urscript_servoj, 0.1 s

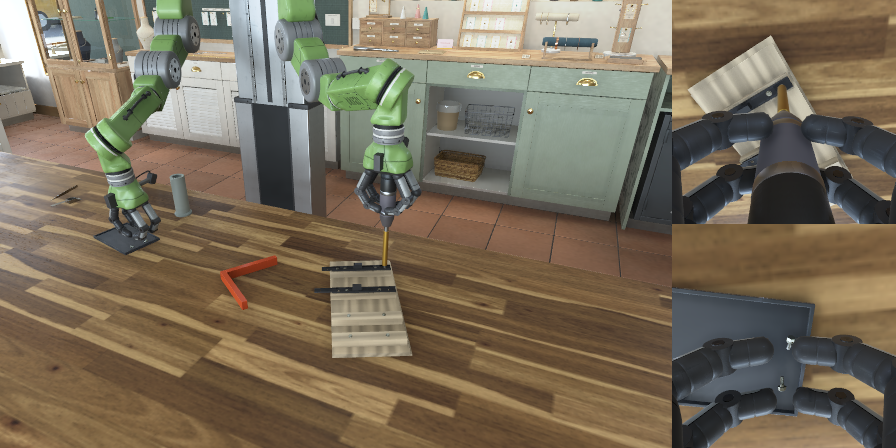R joints -19 2 51 25 32 -99 -37, 487 -47 27, -9 0 -100, 7 100 0, 10, tips 18 -13 131, 18 13 131, -18 13 131, -18 -13 130. L joints 50 0 52 52 46 -129 -99, 376 557 161, 1 2 -100, 9 100 2, 16, tips 18 17 130, 18 -14 130, -18 -11 130, -18 12 130. Torso joints 793. Base. Camera 1219 851 589, -80 -39 -46, -43 90 -1
servoj([-0.3326, 0.0330, 0.8933, 0.4295, 0.5606, -1.7228, -0.6459]) # right
rq_move(235) # right
set_thumb([0.018, -0.013, 0.131]) # right
set_index([0.018, 0.013, 0.131]) # right
set_middle([-0.018, 0.013, 0.131]) # right
set_ring([-0.018, -0.013, 0.130]) # right
servoj([0.8790, -0.0060, 0.9112, 0.9113, 0.8035, -2.2554, -1.7279]) # left
rq_move(224) # left
set_thumb([0.018, 0.017, 0.130]) # left
set_index([0.018, -0.014, 0.130]) # left
set_middle([-0.018, -0.011, 0.130]) # left
set_ring([-0.018, 0.012, 0.130]) # left
set_torso([0.793])
set_base([0.000, 0.000, 0.0000])

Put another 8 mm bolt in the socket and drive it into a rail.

set_ring([-0.018, -0.013, 0.131]) # right
servoj([0.8788, -0.0037, 0.9065, 0.9109, 0.7994, -2.2500, -1.7311]) # left
rq_move(255) # left
set_thumb([0.018, 0.012, 0.127]) # left
set_index([0.019, -0.006, 0.126]) # left
set_middle([-0.017, -0.008, 0.129]) # left
set_ring([-0.017, 0.007, 0.127]) # left
set_base([0.000, 0.000, -0.0001])
